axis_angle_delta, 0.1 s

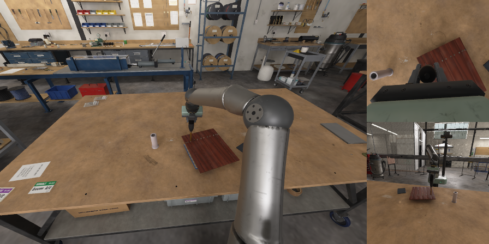R 686 31 970, 42 -5 -91, -11 -99 1, 33. Base. Camera 19 142 1456, 80 -7 -60, -9 -100 0

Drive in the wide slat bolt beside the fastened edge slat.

position: -0.1 -0.1 0.0; gripper: 0.1
base: 0.0 0.0 0.0
